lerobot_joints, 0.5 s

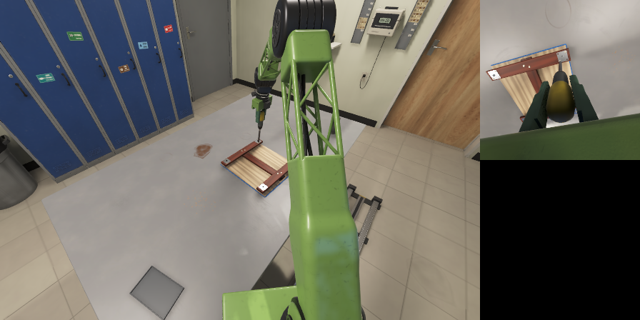R joints 1 43 85 1 51 -41, 961 -10 186, 2 2 -100, 64 -77 0, 34. Torso joints 580. Base. Head -5 42. Camera 23 187 748, 74 -7 -67, -9 -100 0
{"j1.pos": 0.9, "j2.pos": 43.1, "j3.pos": 84.7, "j4.pos": 1.3, "j5.pos": 51.1, "j6.pos": -41.4, "grip.pos": 33, "t1.pos": 580.0, "forward.pos": 0.0, "left.pos": 0.0, "turn_left.pos": 0.0, "pan.pos": -5.1, "tilt.pos": 42.0}

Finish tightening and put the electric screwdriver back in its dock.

{"j1.pos": 1.0, "j2.pos": 43.1, "j3.pos": 84.8, "j4.pos": 1.4, "j5.pos": 51.0, "j6.pos": -41.4, "grip.pos": 21, "t1.pos": 580.1, "forward.pos": 0.0, "left.pos": 0.0, "turn_left.pos": 0.0, "pan.pos": -4.9, "tilt.pos": 42.1}
